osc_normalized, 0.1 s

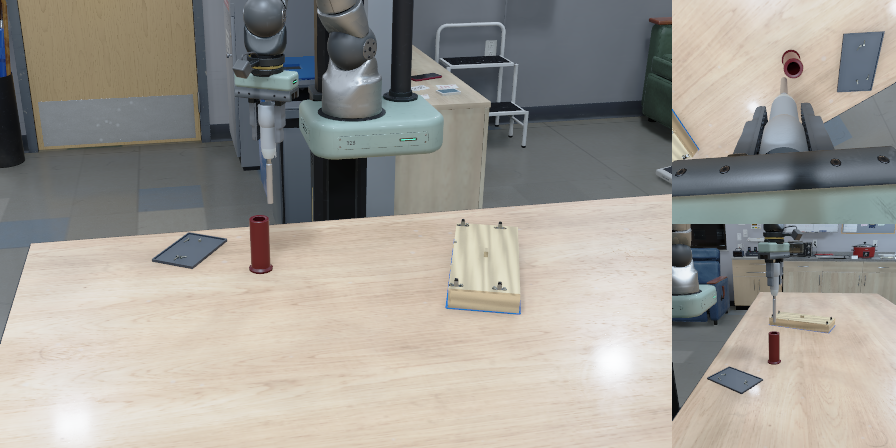R 465 -251 281, 0 -1 -100, -51 -86 1, 35. Base. Camera 2040 -420 771, -90 17 -39, 19 98 0

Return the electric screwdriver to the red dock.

[0.004, -0.036, -0.024, 0.000, 0.000, 0.000, 0.54, 0.000, 0.000, 0.000]
